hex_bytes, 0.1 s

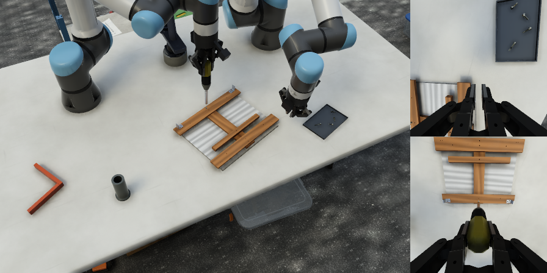R -4 850 969, 0 100 -1, -72 -1 -70, 32. L 289 978 886, 2 96 27, 66 20 -73, 11. Camera 1073, -1 78 62, 100 1 0

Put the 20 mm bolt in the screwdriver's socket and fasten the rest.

800800800800800800BD88D287C8287797AA93CE0C
